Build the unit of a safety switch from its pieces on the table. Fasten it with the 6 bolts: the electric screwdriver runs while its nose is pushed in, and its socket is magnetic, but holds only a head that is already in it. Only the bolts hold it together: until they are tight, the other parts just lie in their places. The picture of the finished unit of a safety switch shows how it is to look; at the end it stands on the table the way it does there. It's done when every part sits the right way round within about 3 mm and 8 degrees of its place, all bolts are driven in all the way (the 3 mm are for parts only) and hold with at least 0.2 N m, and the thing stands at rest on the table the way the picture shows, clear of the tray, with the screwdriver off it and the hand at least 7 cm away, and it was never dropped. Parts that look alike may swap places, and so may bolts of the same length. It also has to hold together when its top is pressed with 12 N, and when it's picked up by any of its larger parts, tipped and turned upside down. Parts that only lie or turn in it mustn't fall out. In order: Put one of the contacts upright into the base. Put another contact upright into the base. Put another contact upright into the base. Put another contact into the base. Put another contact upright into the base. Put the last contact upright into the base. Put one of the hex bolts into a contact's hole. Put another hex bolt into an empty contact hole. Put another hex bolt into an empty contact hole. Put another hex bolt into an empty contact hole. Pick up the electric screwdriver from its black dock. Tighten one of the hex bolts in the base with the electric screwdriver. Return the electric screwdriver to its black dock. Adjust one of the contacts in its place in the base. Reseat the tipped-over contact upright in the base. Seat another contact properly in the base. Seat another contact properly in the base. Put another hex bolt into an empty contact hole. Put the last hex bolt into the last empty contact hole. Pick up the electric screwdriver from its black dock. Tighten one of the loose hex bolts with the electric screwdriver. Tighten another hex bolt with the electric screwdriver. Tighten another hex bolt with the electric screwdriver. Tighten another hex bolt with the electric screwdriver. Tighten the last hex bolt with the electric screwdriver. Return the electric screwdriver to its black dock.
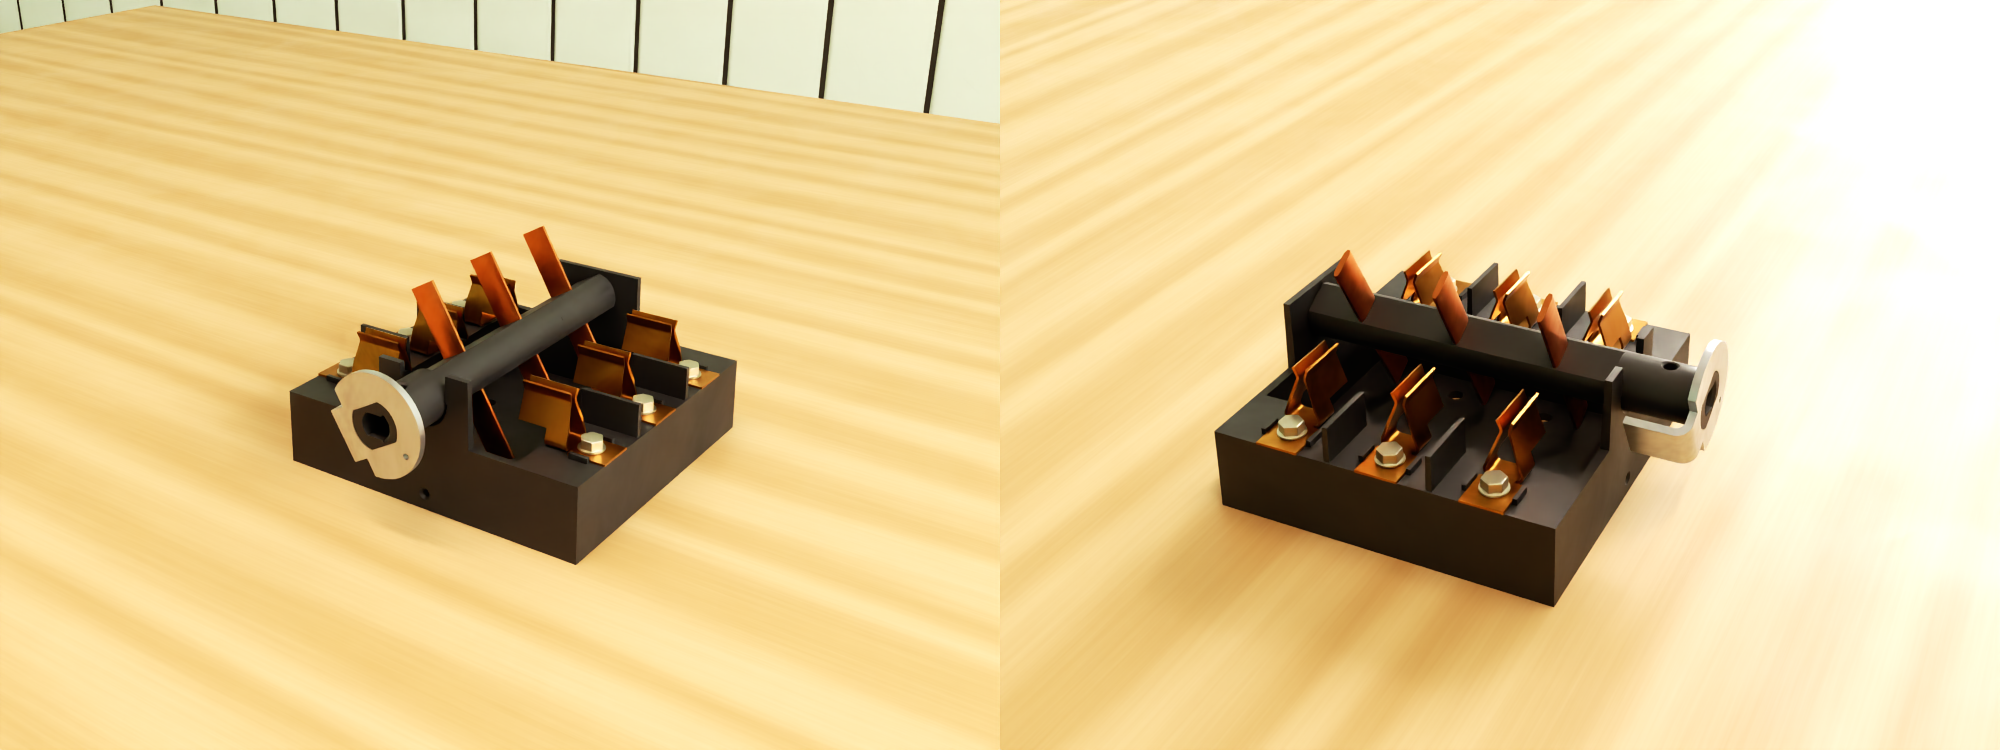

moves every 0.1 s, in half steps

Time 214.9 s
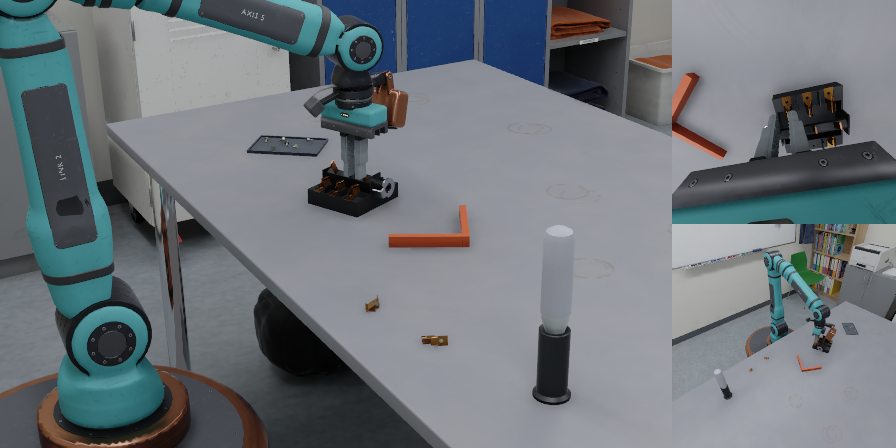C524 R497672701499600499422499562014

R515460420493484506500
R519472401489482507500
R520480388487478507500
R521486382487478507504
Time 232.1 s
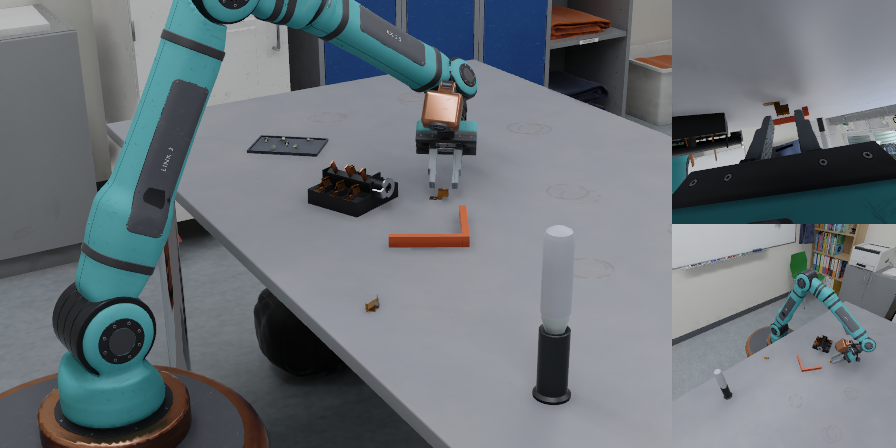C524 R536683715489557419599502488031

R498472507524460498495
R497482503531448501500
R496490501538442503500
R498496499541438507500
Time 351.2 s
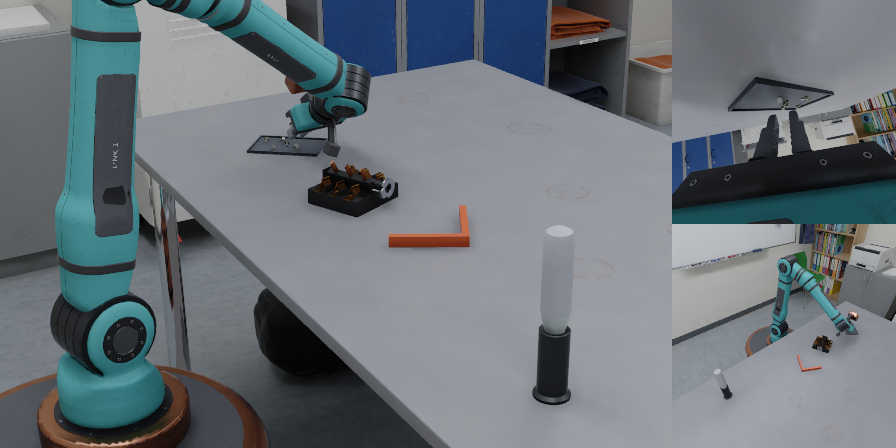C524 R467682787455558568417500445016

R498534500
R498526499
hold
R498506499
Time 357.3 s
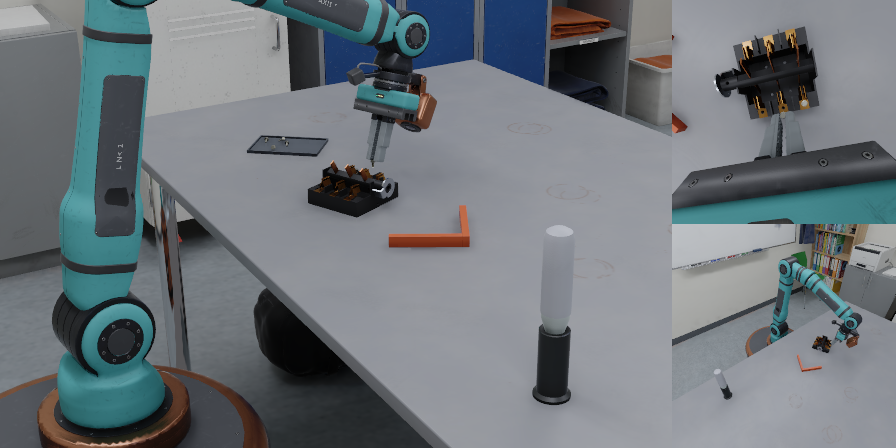C524 R506677729477594474423499564007

R497506497498500500500
hold
R498498499
hold
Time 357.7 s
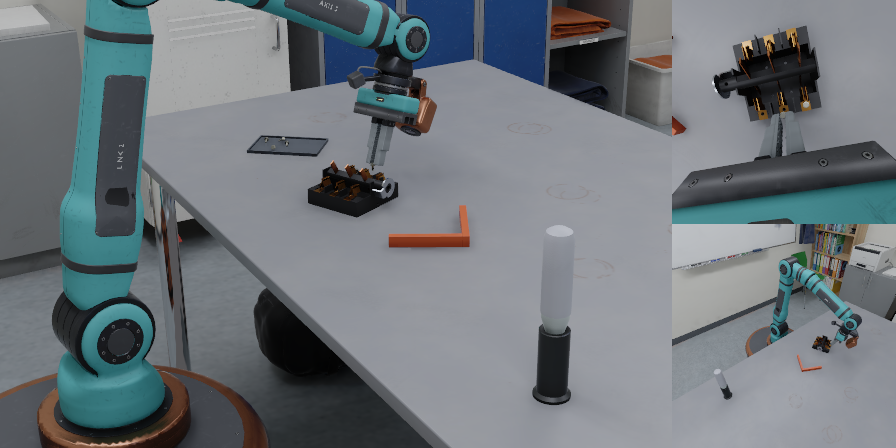C524 R505678728477593473423500564007

hold
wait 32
R496500499
R495502495
R493506496
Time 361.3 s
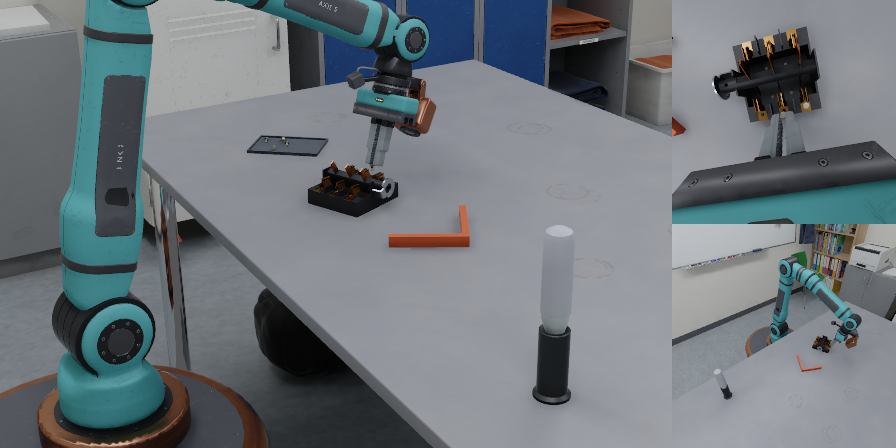C524 R505678728477593473423500564007

R494506493
R495508495
R495506497
R496506499
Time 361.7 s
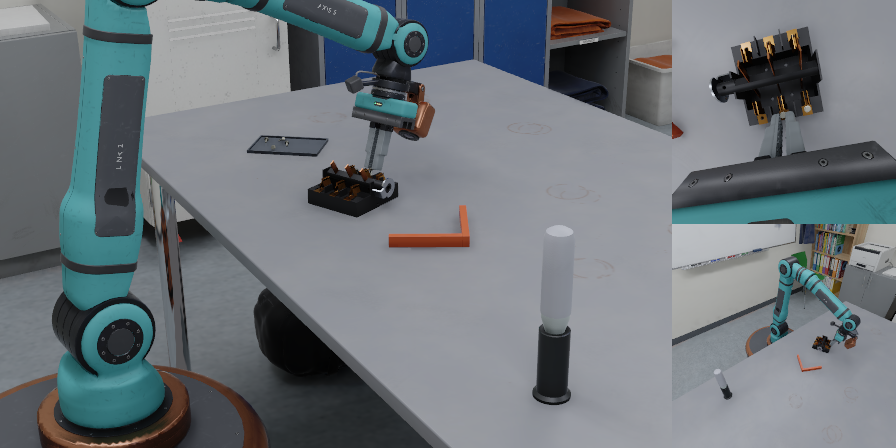C524 R505680727477593473423500564007

hold
R498502499
R498502499
R498502499
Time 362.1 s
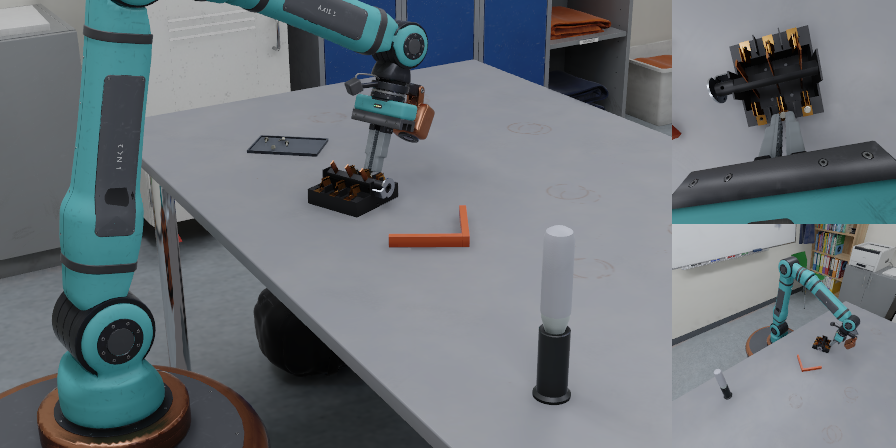C524 R504680727477593473423500564007

R498502499
R498502499
R498502499
R498502499
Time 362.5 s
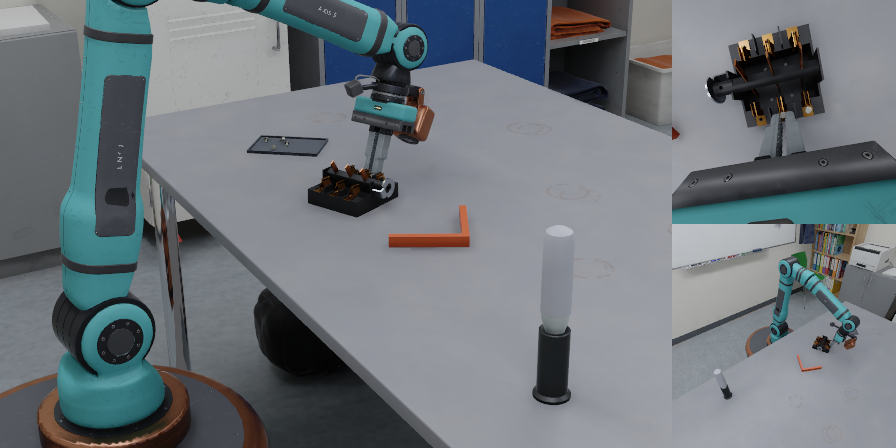C524 R504681727477593473423500564007

R498502499
R498502499
R498502499
R498498499
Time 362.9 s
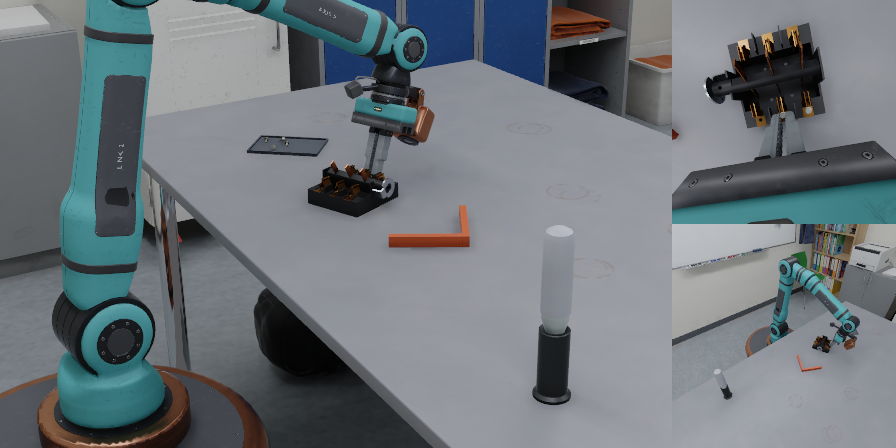C524 R504682727477593473423500564007

hold
hold
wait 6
R498500499
hold
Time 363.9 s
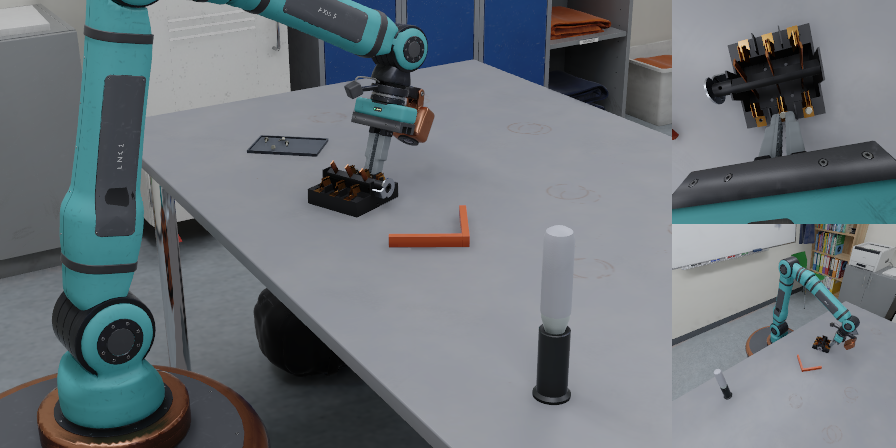C524 R504682727477593473423500564007

R500500500
hold
R500500502
hold
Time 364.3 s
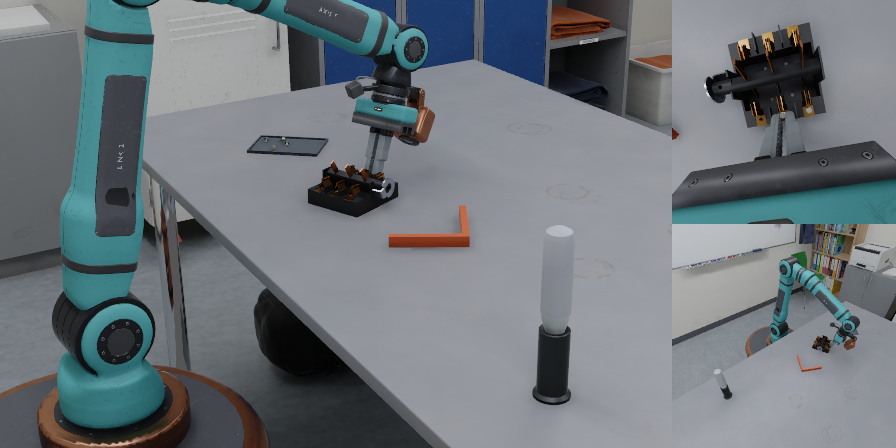C524 R505682727477593473423500564007

R499500502
R496500501
hold
R496500499
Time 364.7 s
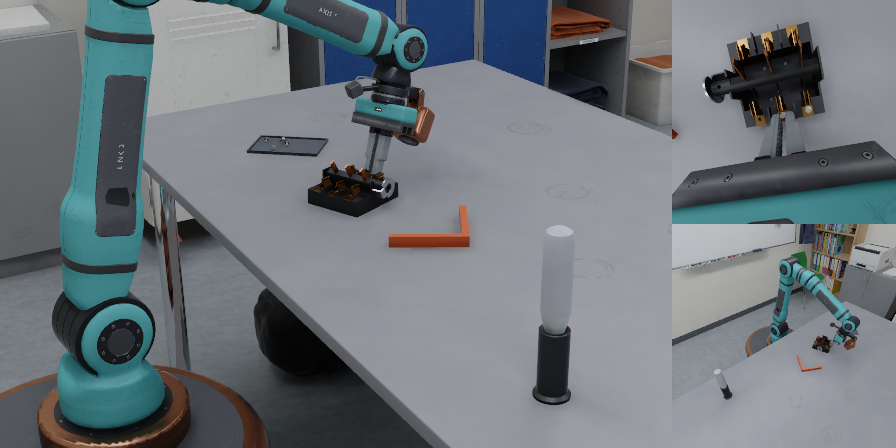C524 R504682727477593473423500564007

R497498497
hold
hold
hold
hold
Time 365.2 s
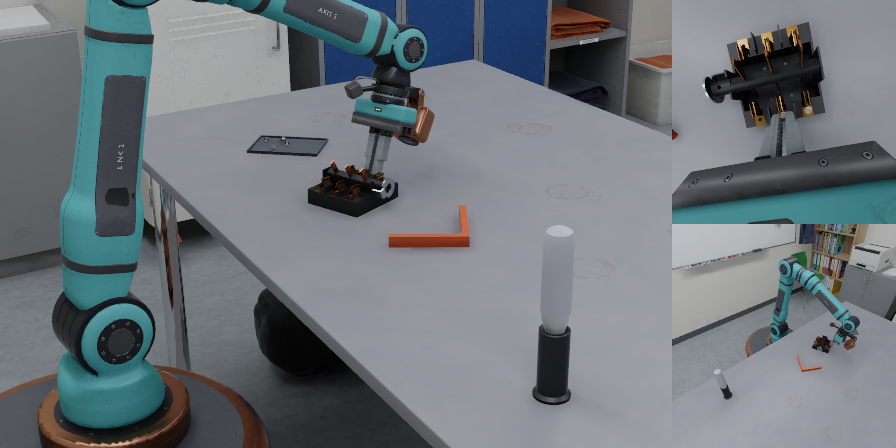C524 R504682727477594473423500564007

hold
hold
hold
hold
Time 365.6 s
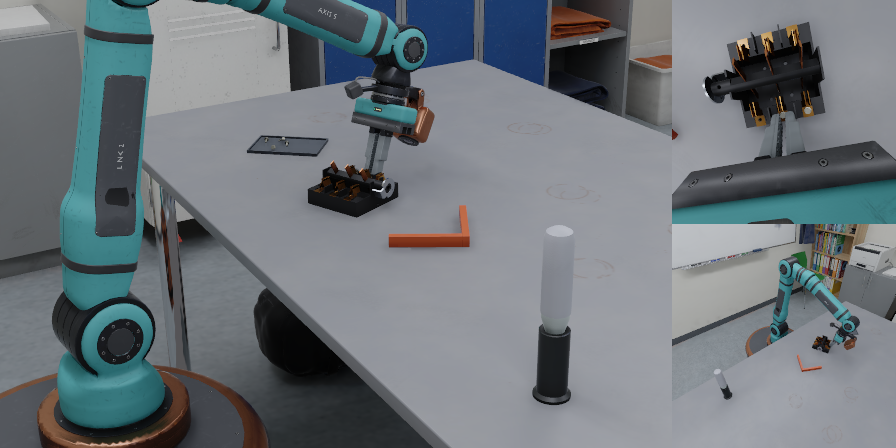C524 R504682727477594473423500564007

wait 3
R498500500
hold
hold
R498500500
hold
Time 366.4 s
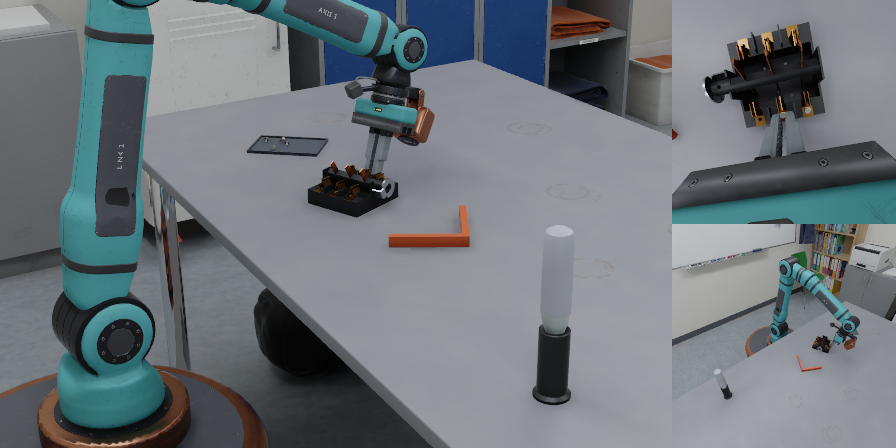C524 R504682727477593473423500564007

hold
hold
hold
R498500500502502500503
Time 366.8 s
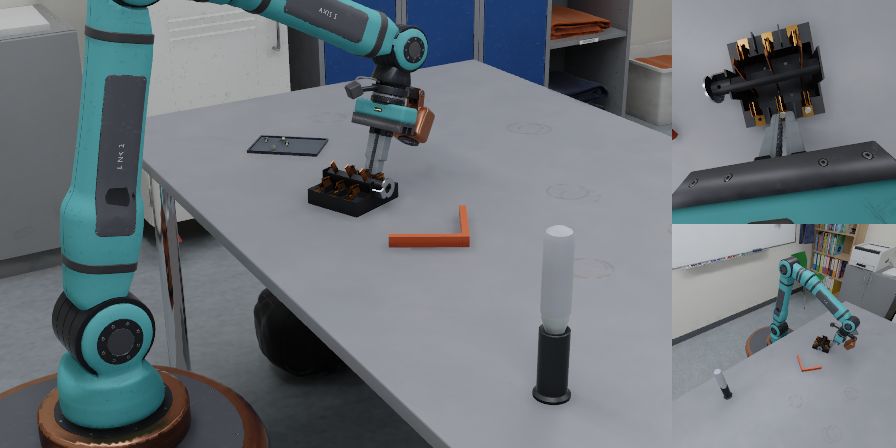C524 R504682727477593473423500564007

hold
hold
R498496500
R498492500
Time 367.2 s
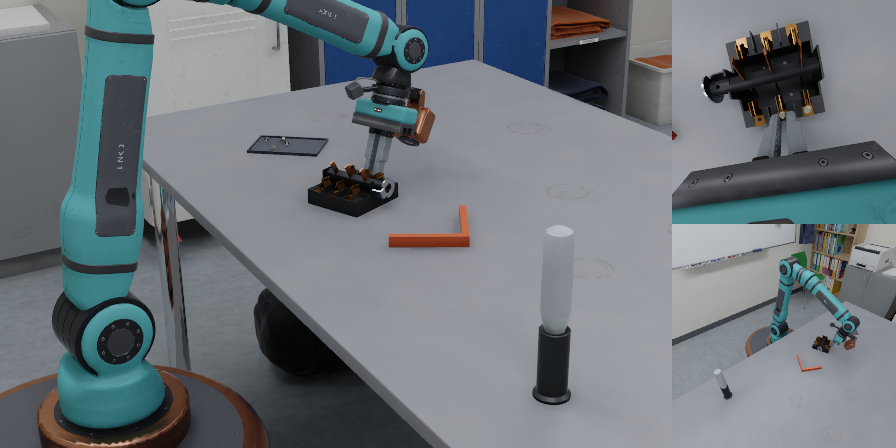C524 R504682727477594474424499565009

R500490502
R501486504
R504486507
R504484509
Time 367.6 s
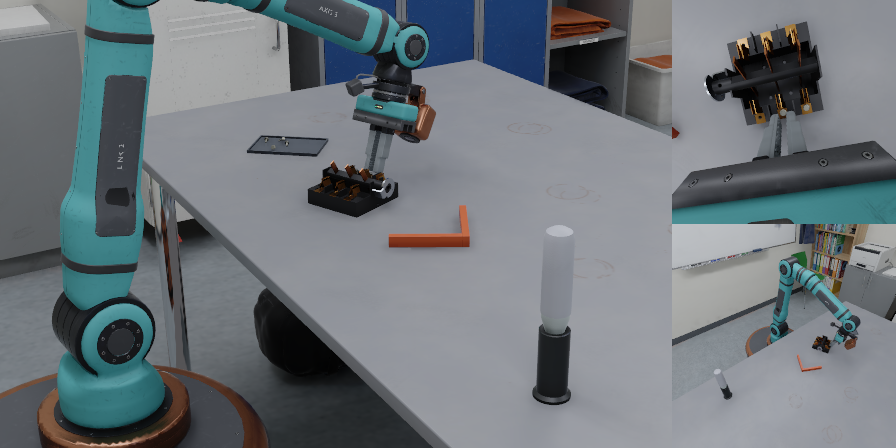C524 R505681728477594474424499565009

R507488511
R506490509
hold
R500496502
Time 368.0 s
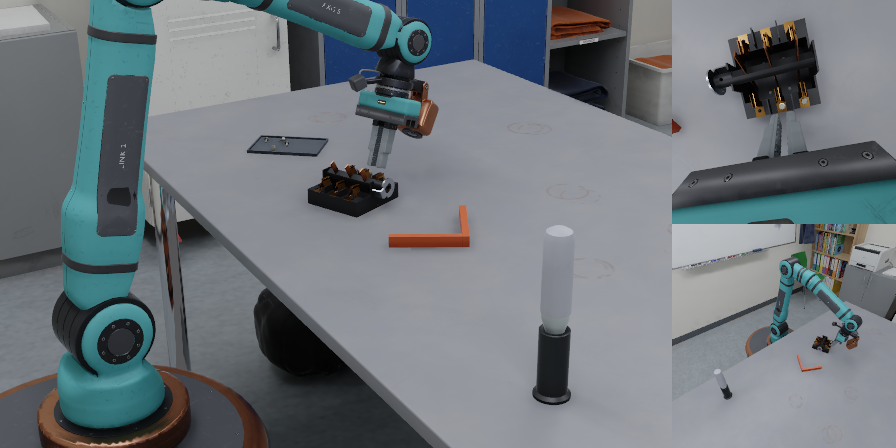C524 R506679729477594474424499565009

hold
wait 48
R498492500
R496486501500498500500
R490476509505496497500
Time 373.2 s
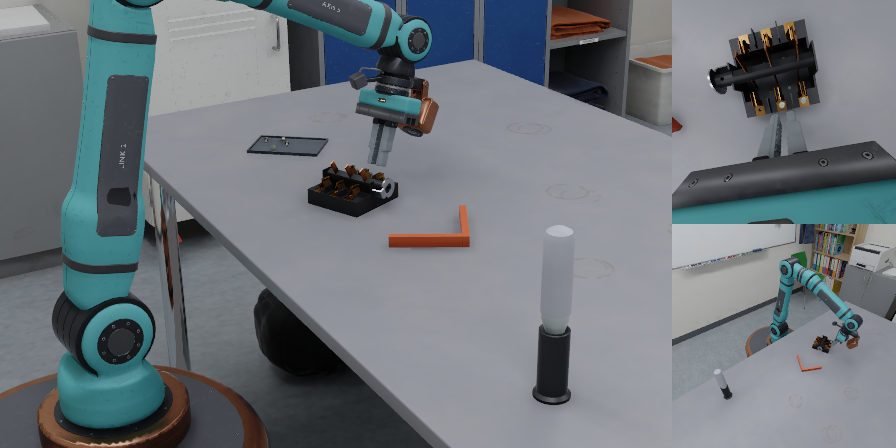C524 R506678730477594474423499564009

R479466522512494491500
R462462540520490483505
R444464559531486476500
R430472575538482470500
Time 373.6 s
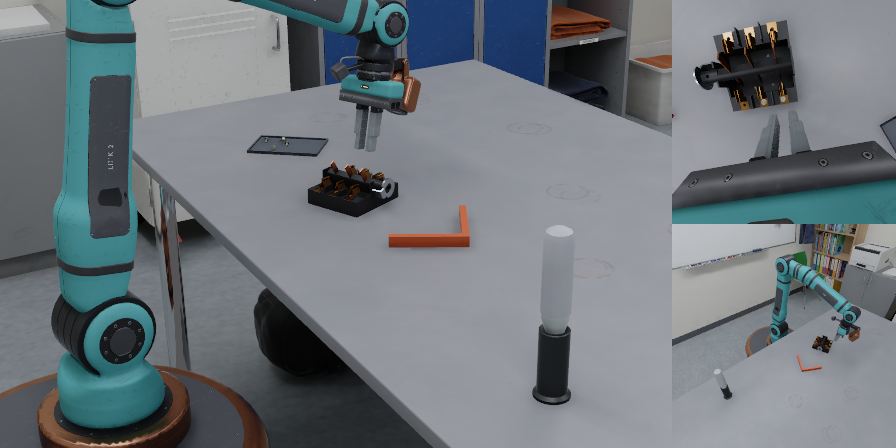C524 R501673736486597482420499560014

R420482585546482468500
R415492591550480467500
R416498593552480469500
R416502593553478471500
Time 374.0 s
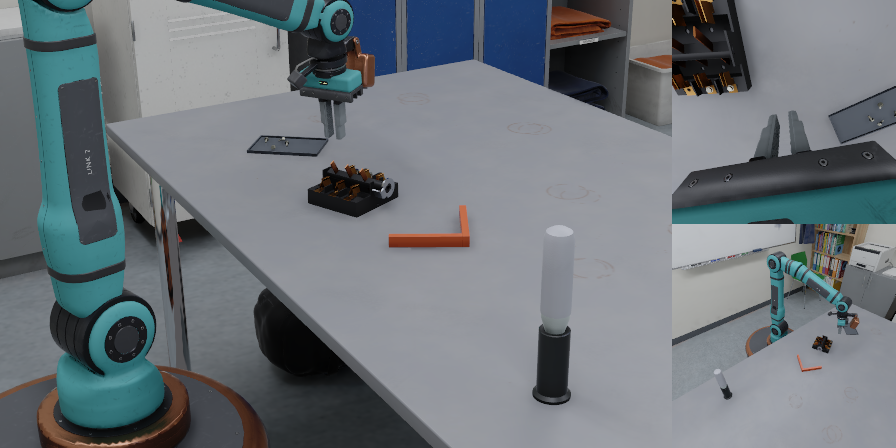C524 R486671753507599512413500549014

R418502592553478473500
R418506592555480474500
R419508592556480476500
R423514589554480478500
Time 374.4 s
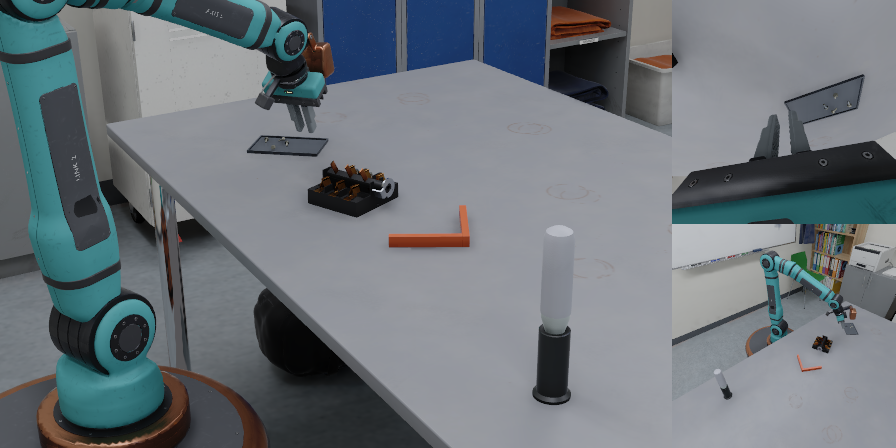C524 R472673768518588543407500538014

R428518584553480481500
R434518576550482484504
R445518561540486488500
R456516548533490490497
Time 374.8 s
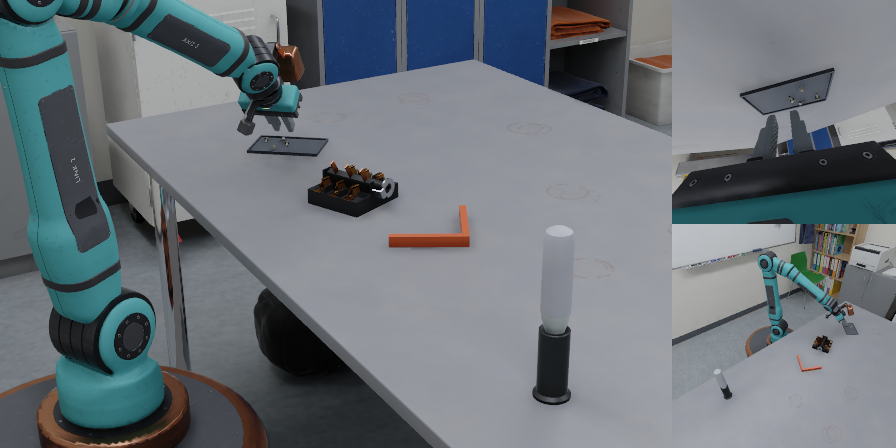C524 R462676780520573565404500529018

R462516540527490493500
R469516534523492494500
R474512529519494495500
R483508516512496497500
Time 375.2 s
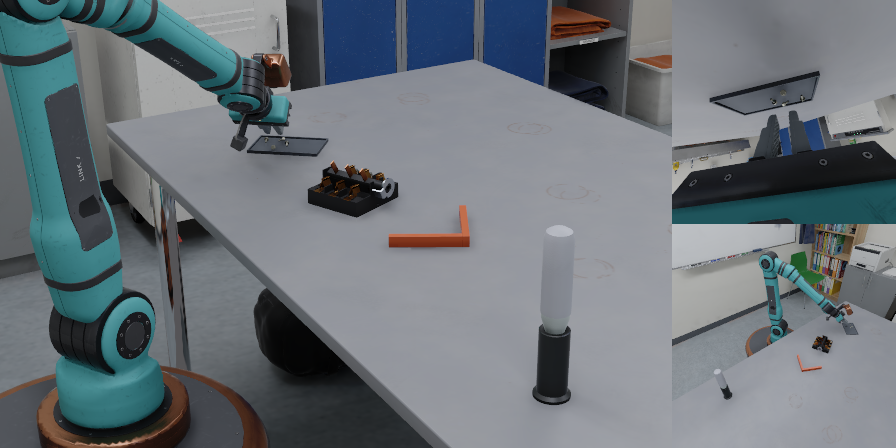C524 R457679787519562576403500525015

hold
R496498501
hold
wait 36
R498502499
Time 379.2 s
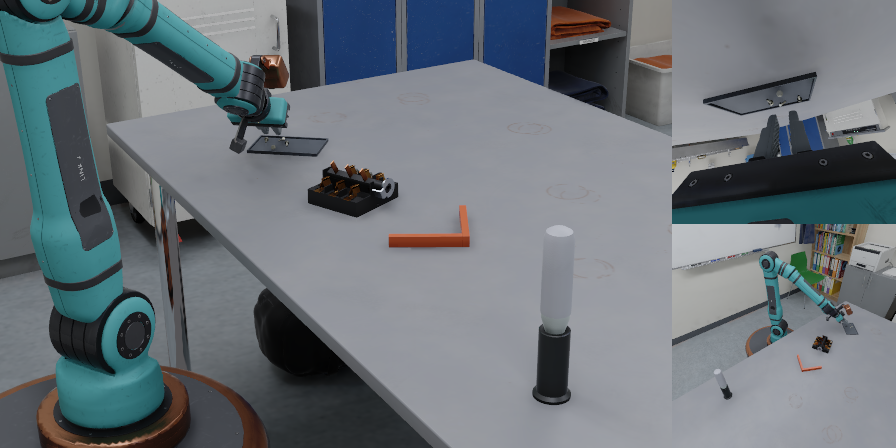C524 R456679787519561577403500524015

R498510499
R498522499
R498530500500500498500
R498532500
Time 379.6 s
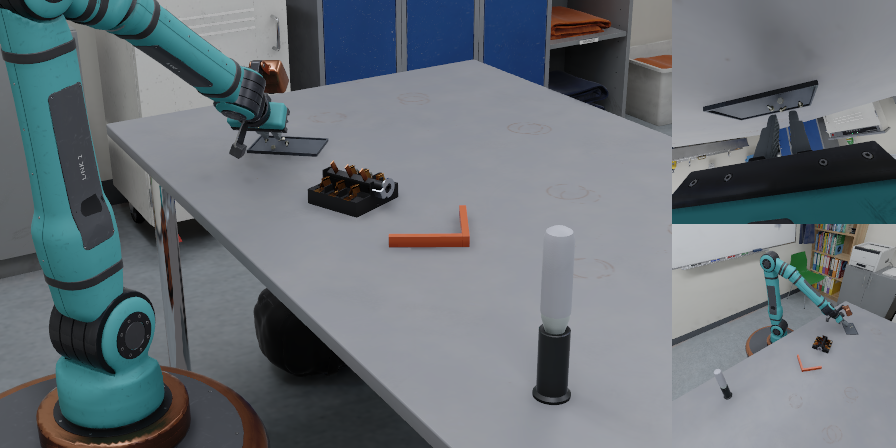C524 R456683787519561577403500524015

R498528500
R500518498
R500510498
hold
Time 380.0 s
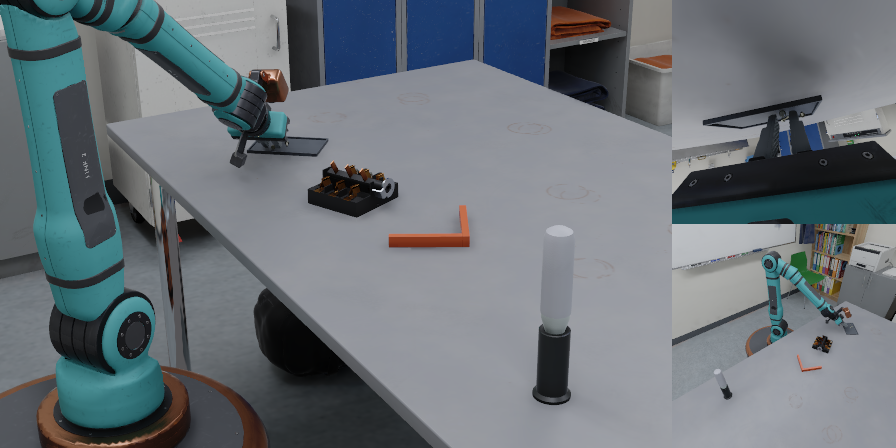C524 R456687787519561577403501524015

hold
hold
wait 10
R500498498502498500495
hold
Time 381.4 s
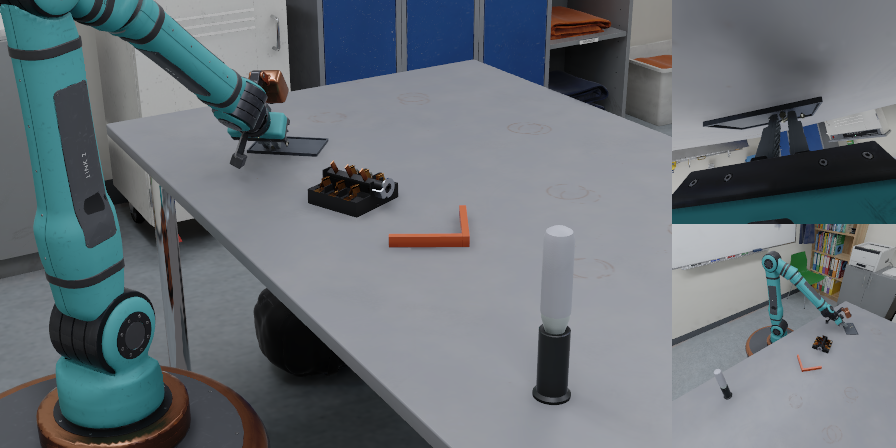C524 R456687787519561577403501524010

R500498498500500500497
R498498499500500500500
R498498499500500500497
hold
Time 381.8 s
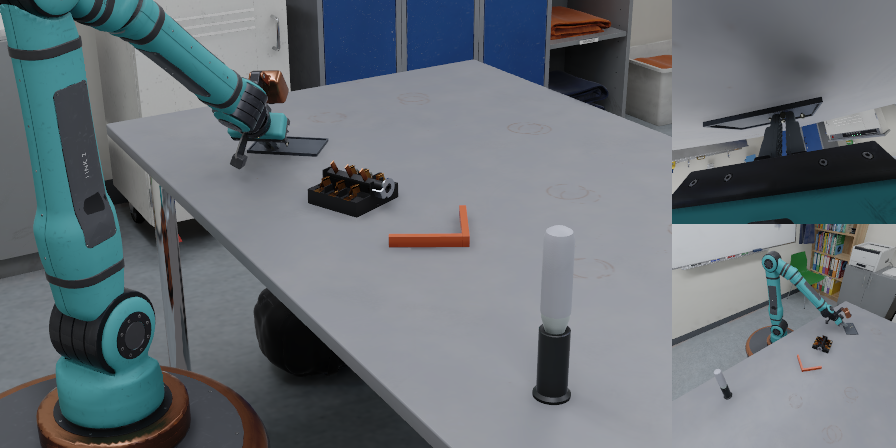C524 R455687787519561577403501524007

hold
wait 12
R500494498
R501488496
R504478491498502500500
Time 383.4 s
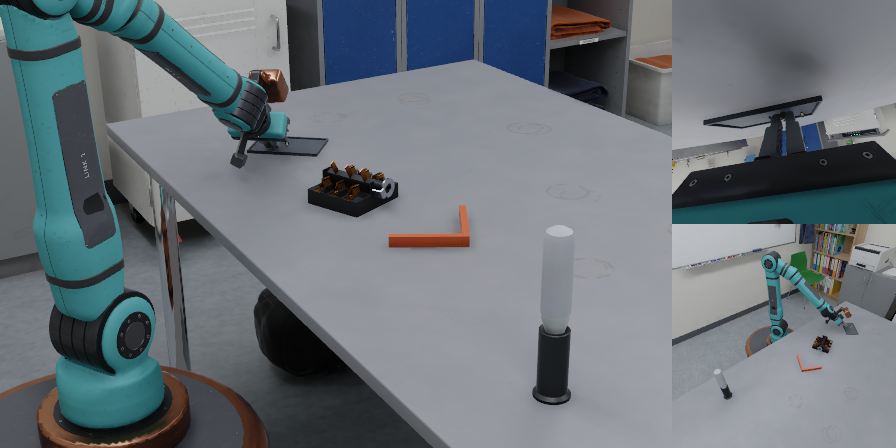C524 R456686787519561577403501523007

R510470483492502502500
R517464475488504503500
R525464467483506504500
R532466461481508505500
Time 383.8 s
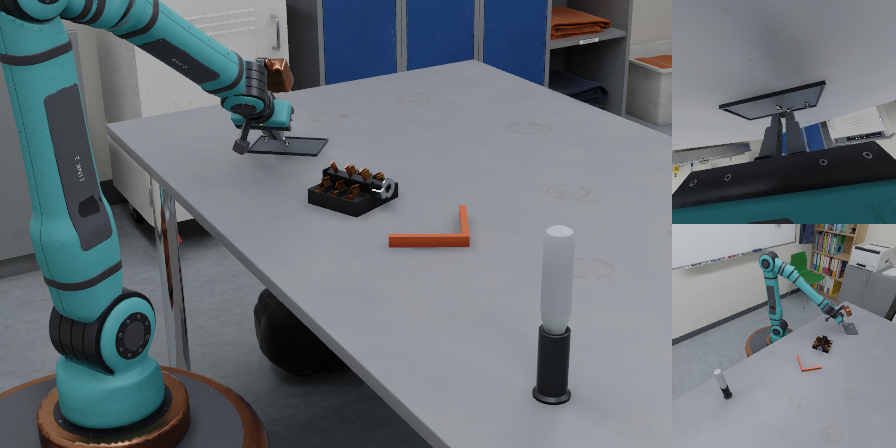C524 R459681783519566572403500525007

R535468458477510506500
R537470456475510508500
R550472443469512510500
R564470427460516514500
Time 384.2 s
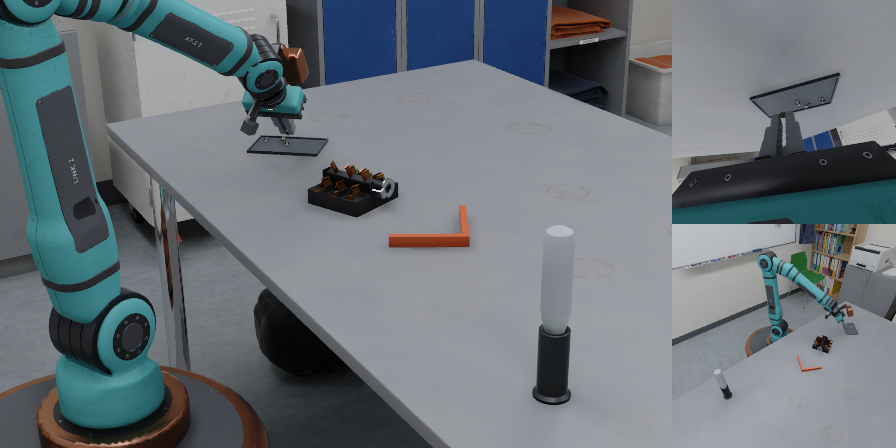C524 R466676775519578560405500531007

R575472412452518516500
R580476406449520519500
R580480404449520521500
R580484404449520521500
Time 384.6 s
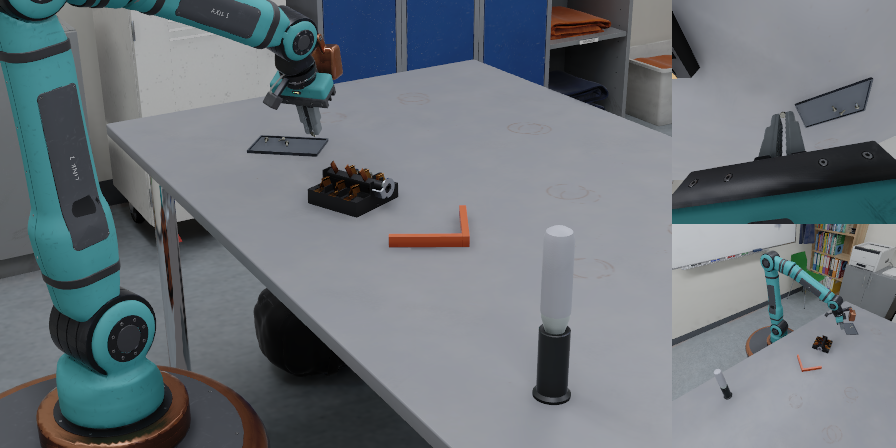C524 R479672760514593534409499541007

R580484404450520523500
R580484406450520524500
R581486408451520528500
R581492408451520528500
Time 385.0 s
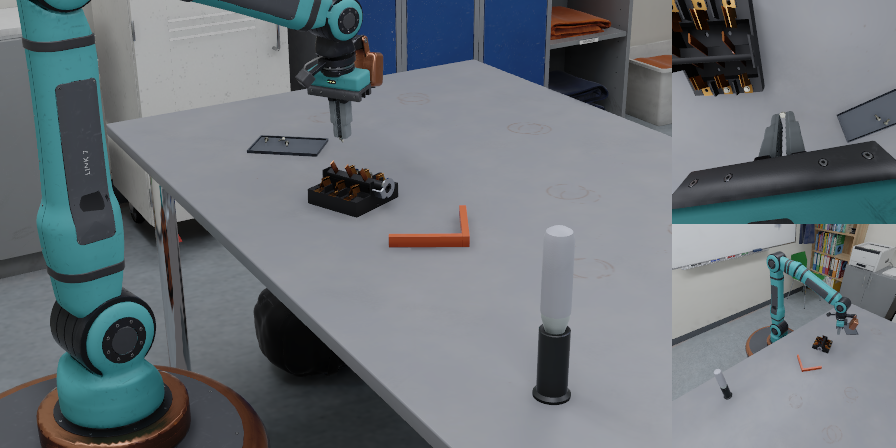C524 R493670744502600505414499552007

R581498408452518530500
R581502408454518532500
R574510414458518531500
R563520423463516527500
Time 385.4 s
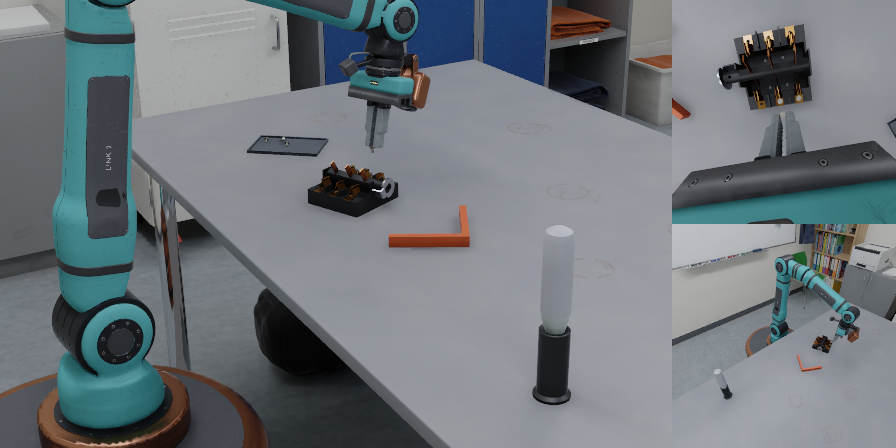C524 R507670729484597481421499561007

R543530442474512521500
R525536461483506514500
R509532479
R501524487495500503500
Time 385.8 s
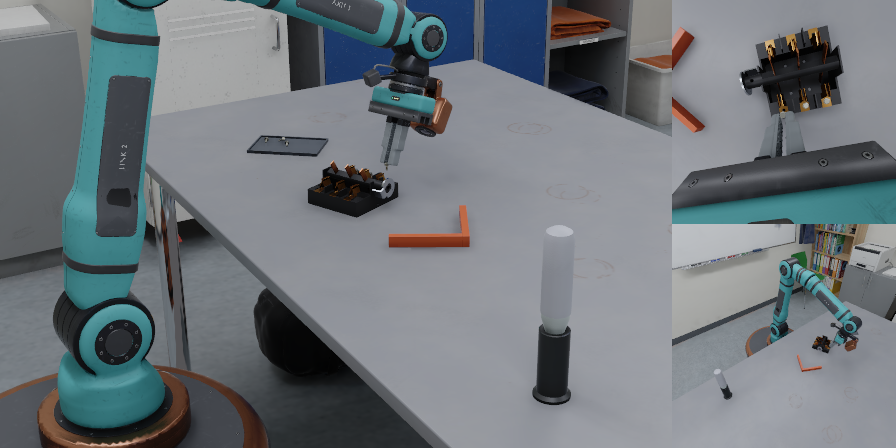C524 R512676722475593472424499565007

R497512495
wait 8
R498498499
hold
hold
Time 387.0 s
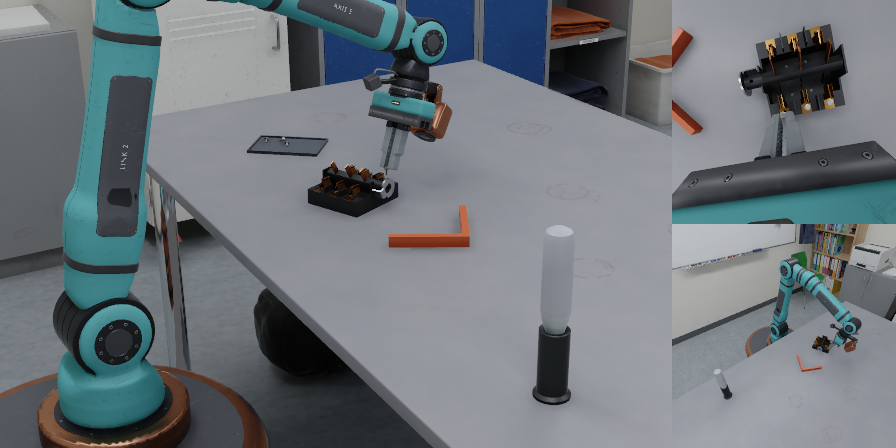C524 R512678722475592471424499564007

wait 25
R498500499
R495504497
R495506497
R495506497
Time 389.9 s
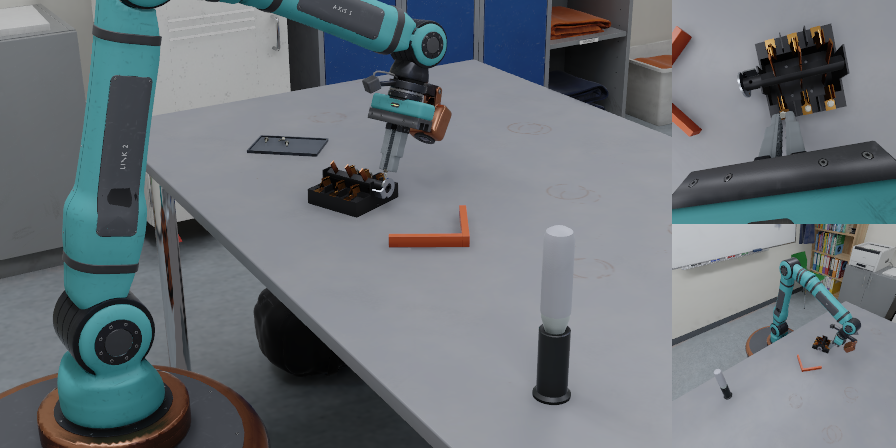C524 R511679721475592471424499564007

R495506497
R498506499
R498506499
R498504500
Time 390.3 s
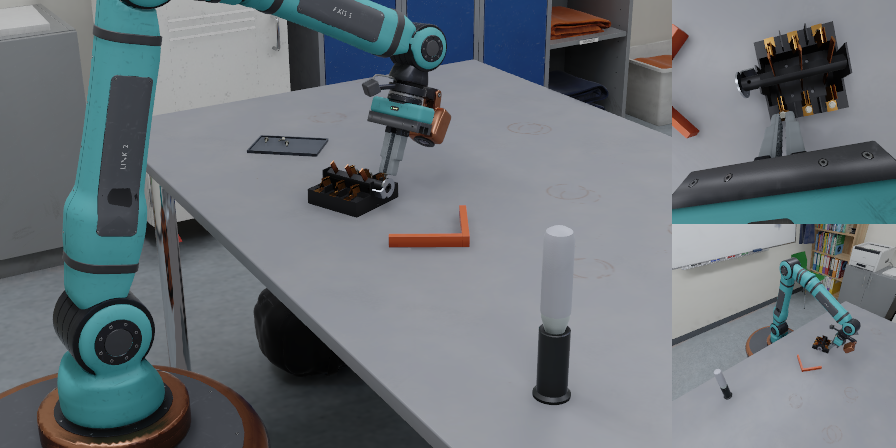C524 R511680721475592471424499564007

R498502500
R498502500
R498502500
R498502500
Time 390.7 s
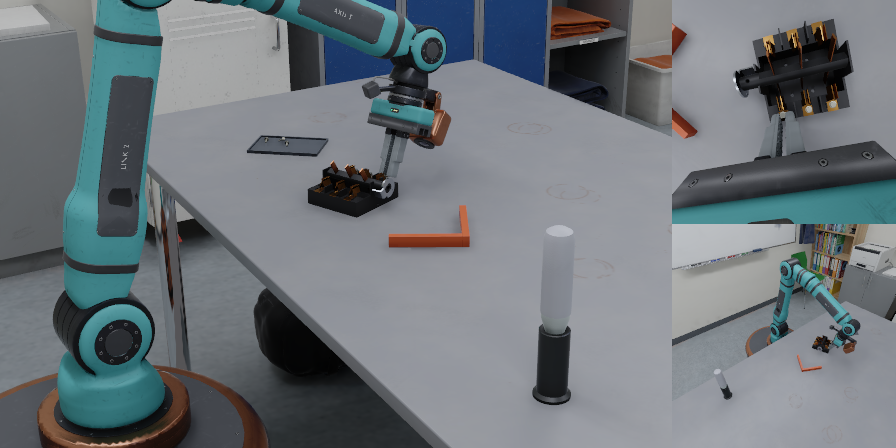C524 R511681721475592471424499564007

R498502499
R500502498
R498502499
R498502499
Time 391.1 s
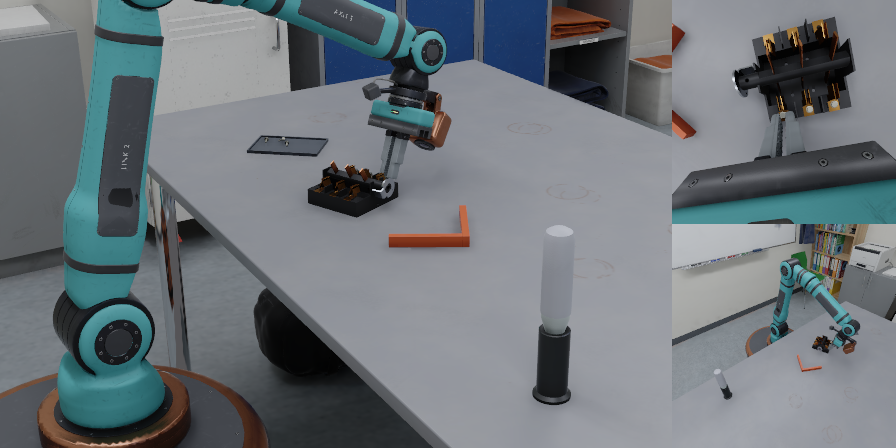C524 R511682721475592471424499564007

hold
R498502499
R498498500
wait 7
R498500499
R498500500
R496500501
hold
R494500499
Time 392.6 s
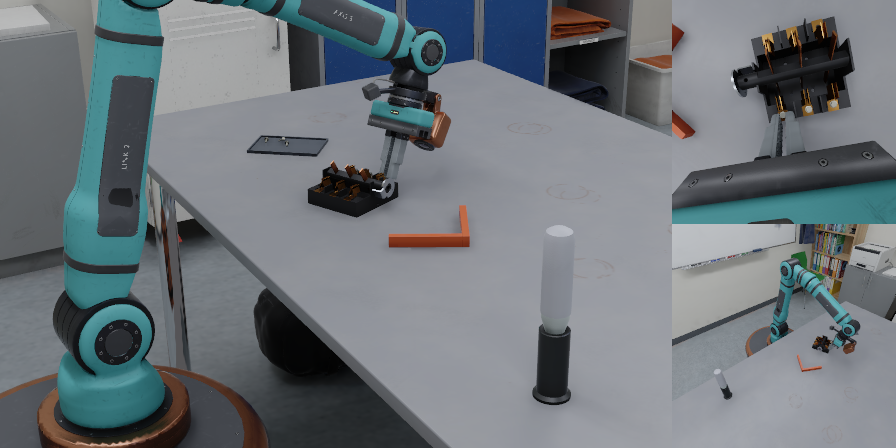C524 R511682722475592471424499564007

hold
R495498497
R497500497
R499500496
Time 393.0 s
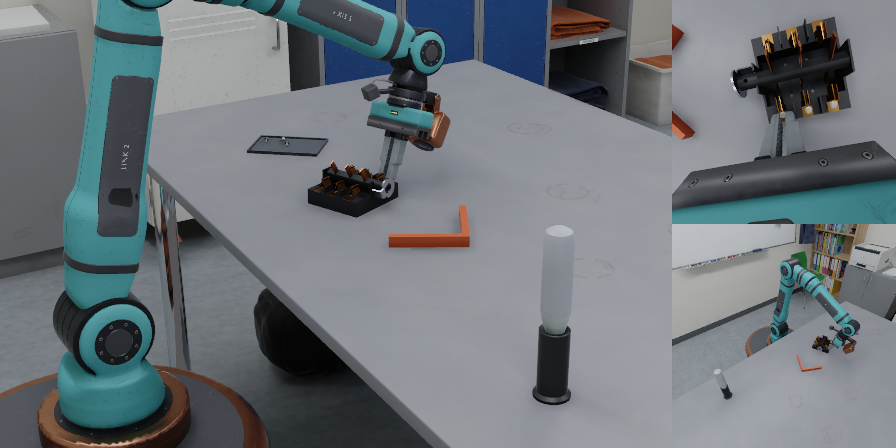C524 R511682721475592471423499564007

R500498498
R500498500
hold
R498500500
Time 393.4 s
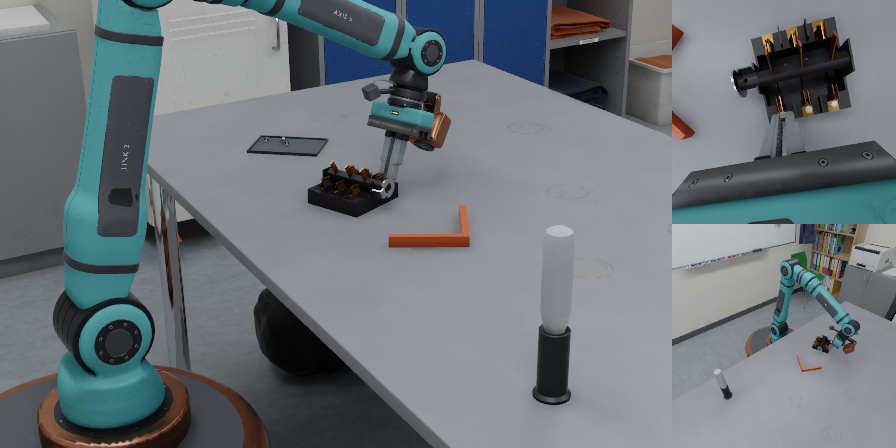C524 R511682721475592471424499565007

hold
hold
hold
hold
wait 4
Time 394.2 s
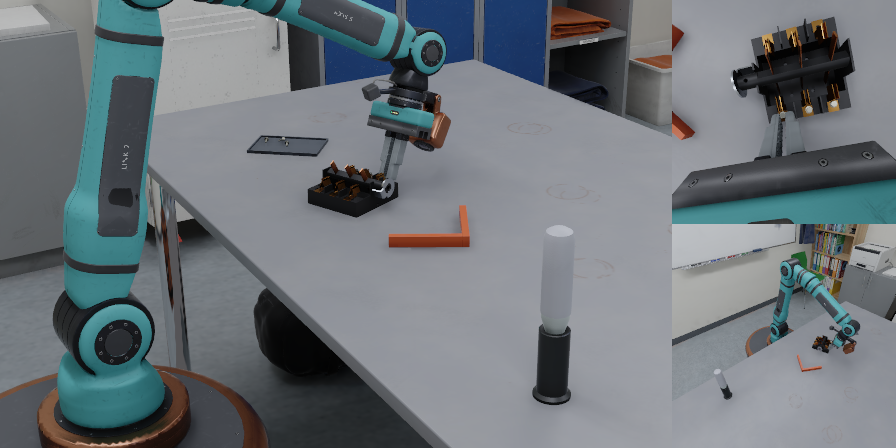C524 R511682721474592471424499564007

R498500499502500500503
hold
hold
R498494499
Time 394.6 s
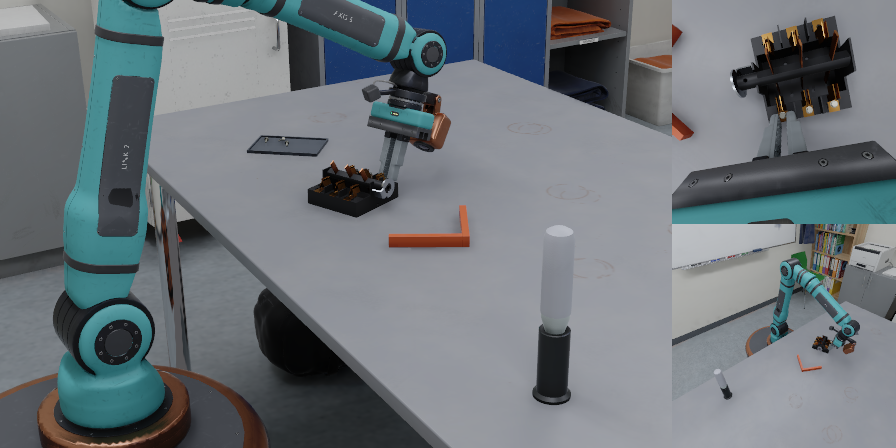C524 R511682721474592472424499564009

R498492499
R498488500
R500488502
R503486505
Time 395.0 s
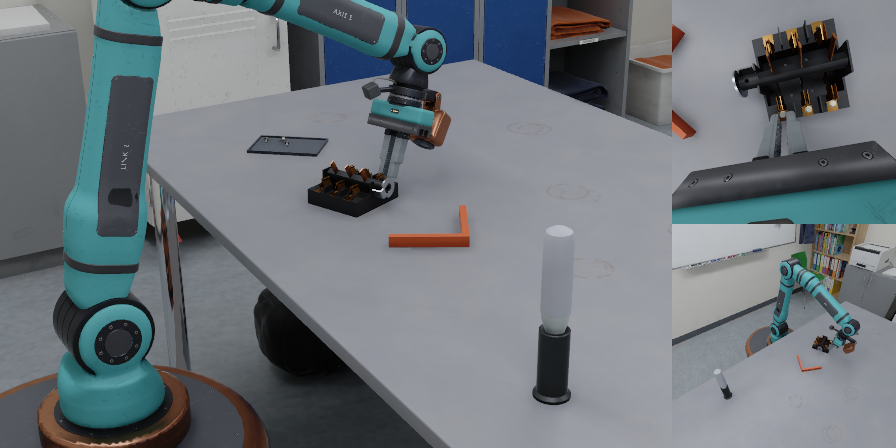C524 R511681721475592472424499564009

R506486509
R507488511
R507490511
R504492507
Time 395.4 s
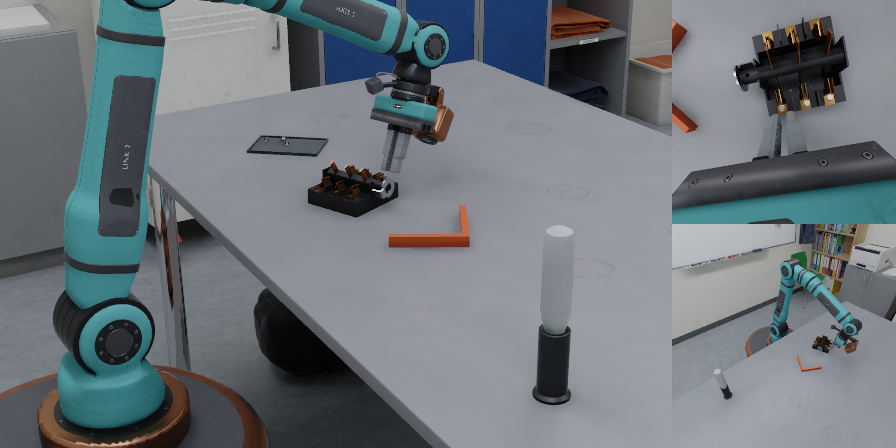C524 R512679723475592472424499564009

hold
hold
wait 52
R498492500500502498500
R496484501500504498500
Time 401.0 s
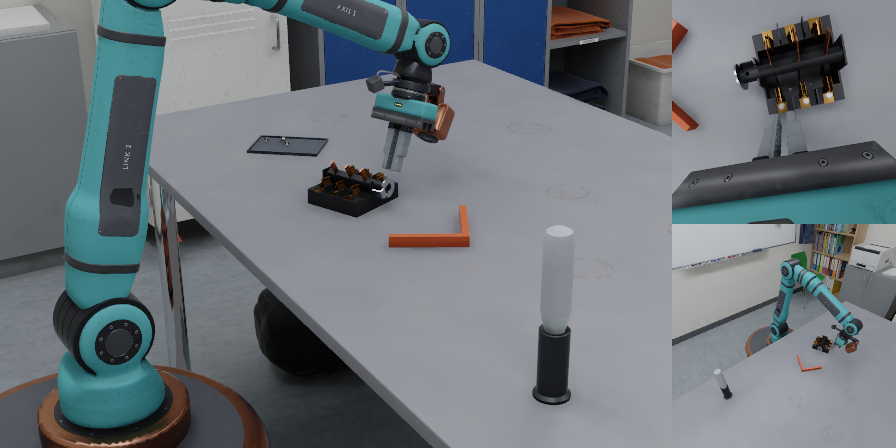C524 R513679724475593472424499565009

R488472511501512498500
R479464524501524498504
R467464541505542495500
R454468557506558492497
